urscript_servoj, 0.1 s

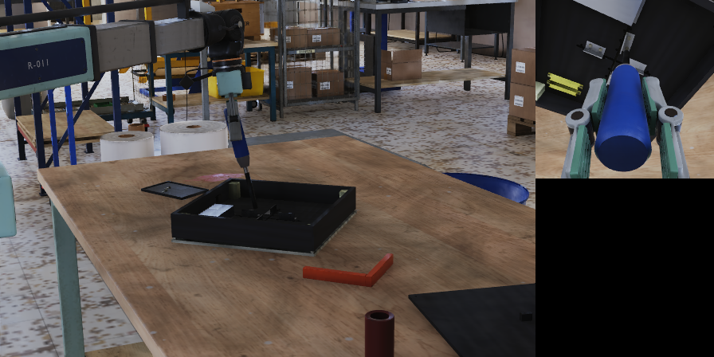R joints -33 91 141 141 -7 -93 52, 679 382 204, 4 -12 -99, 33 94 -10, 31. Torso joints 685. Base. Camera 16 -1396 583, 37 90 -25, 92 -39 -2
servoj([-0.5847, 1.5905, 0.141, 0.141, -0.1300, -1.6203, 0.9162])
rq_move(173)
set_torso([0.685])
set_base([0.000, 0.000, 0.0000])

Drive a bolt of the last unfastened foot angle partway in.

servoj([-0.5877, 1.5886, 0.139, 0.139, -0.1250, -1.6113, 0.9558])
rq_move(198)
